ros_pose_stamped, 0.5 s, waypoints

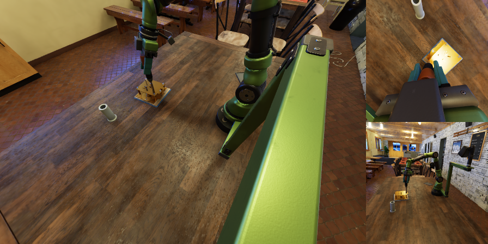R 426 119 214, 16 29 -94, 87 -50 0, 34. Camera 19 441 534, 30 -46 -83, -84 -55 0
pose: {position: {x: 0.4256, y: 0.1189, z: 0.2141}, orientation: {x: -0.853, y: -0.493, z: -0.147, w: 0.087}}
gripper: {position: 0.0339}

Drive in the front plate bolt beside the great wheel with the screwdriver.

pose: {position: {x: 0.4256, y: 0.1189, z: 0.2071}, orientation: {x: -0.853, y: -0.493, z: -0.147, w: 0.087}}
gripper: {position: 0.0000}
